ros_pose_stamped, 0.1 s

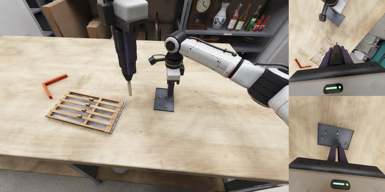R 557 -210 33, -2 -7 -100, 97 -25 0, 8. L 469 -16 275, 0 0 -100, -88 -47 0, 36. Base. Camera 148 -13 495, 66 -11 -74, -16 -99 0
right_pose: {position: {x: 0.5571, y: -0.2102, z: 0.0333}, orientation: {x: 0.790, y: 0.612, z: -0.027, w: 0.023}}
right_gripper: {position: 0.0082}
left_pose: {position: {x: 0.4691, y: -0.0156, z: 0.2746}, orientation: {x: -0.858, y: 0.513, z: -0.001, w: 0.002}}
left_gripper: {position: 0.0364}
base: {forward: 0.0000, left: 0.0000, turn_left: 0.000}

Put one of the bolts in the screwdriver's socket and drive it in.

right_pose: {position: {x: 0.5576, y: -0.2072, z: 0.0243}, orientation: {x: 0.790, y: 0.612, z: -0.027, w: 0.023}}
right_gripper: {position: 0.0091}
left_pose: {position: {x: 0.4688, y: -0.0157, z: 0.2760}, orientation: {x: -0.858, y: 0.513, z: -0.001, w: 0.002}}
left_gripper: {position: 0.0264}
